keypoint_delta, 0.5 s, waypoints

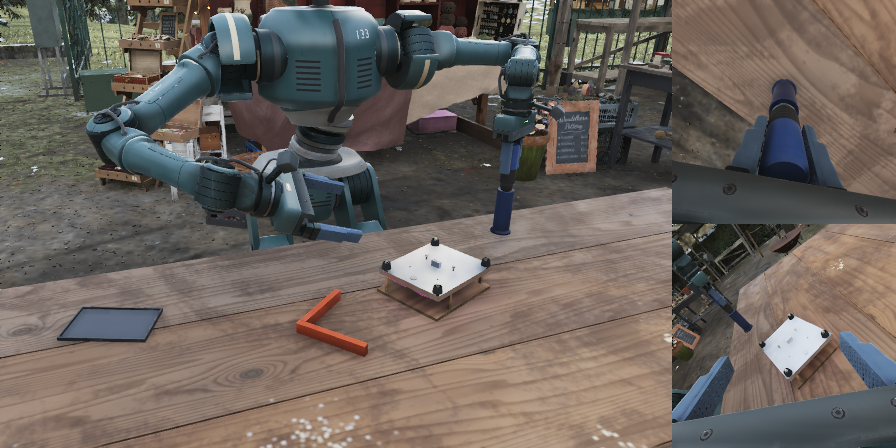R 15 348 835, 89 31 32, 22 32 -92, 110. L 397 393 1211, 1 100 0, -67 1 -75, 34. Base. Camera 557, 0 41 91, 100 0 0

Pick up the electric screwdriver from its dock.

R500500500 L500451499523500526478500475 B500500500
